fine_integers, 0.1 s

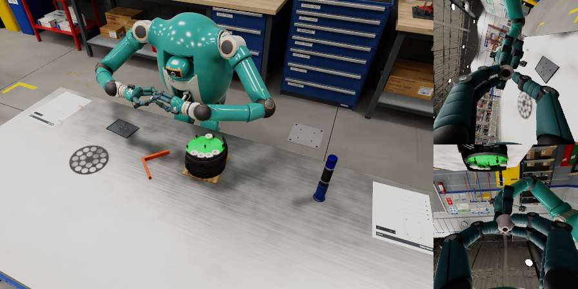R 369 -1 241, 1 100 0, -100 1 0, 19, tips 0 -20 129, 12 16 130, -12 16 131. L 372 15 242, -7 -100 -4, -27 6 -96, 18, tips 0 18 145, 12 -17 147, -12 -17 147. Base. Camera 1307 725 1007, -68 -30 -67, -40 91 -1
36911,-145,24056,-11994,12102,12071,1884,0,-1991,12925,1151,1601,13031,-1151,1607,13061,37154,1546,24197,2232,-20984,19927,1810,0,1830,14520,1152,-1704,14667,-1151,-1675,14681,0,0,0

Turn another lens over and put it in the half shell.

36908,-157,24057,-11997,12099,12067,430,0,-1634,12754,1151,1346,12958,-1151,1242,12881,37231,1367,24201,2233,-20983,19930,1810,0,1831,14516,1151,-1709,14662,-1151,-1638,14606,6,15,0
